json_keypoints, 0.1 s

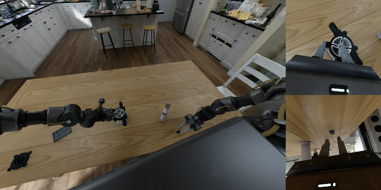R 244 -362 798, -4 74 -67, -100 -5 0, 26. L 506 52 882, 45 -50 -74, -74 -67 0, 46. Base. Camera 121 -26 1485, 59 -22 -78, -35 -94 0
{"right": {"points": [248.2, -451.3, 878.5, 266.3, -360.9, 798.4, 220.9, -363.1, 798.6]}, "left": {"points": [451.9, 111.8, 971.3, 480.9, 30.0, 882.0, 530.1, 74.2, 882.1]}, "base": [0.0, 0.0, 0.000]}

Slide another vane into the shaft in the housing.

{"left": {"points": [452.4, 111.6, 971.0, 481.6, 29.6, 882.0, 530.8, 73.9, 881.9]}}
